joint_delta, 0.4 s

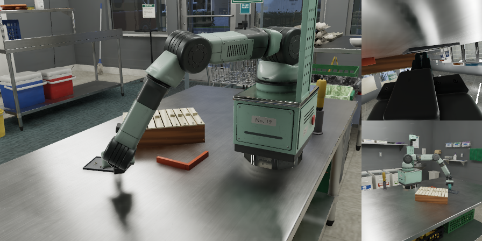R joints -67 82 -10 67 -53 66 -35, 416 335 28, 63 -59 -50, 68 73 0, 6. Camera -332 1118 513, 51 -80 -31, -85 -53 -3

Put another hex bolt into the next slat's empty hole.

R560331532663511405457494
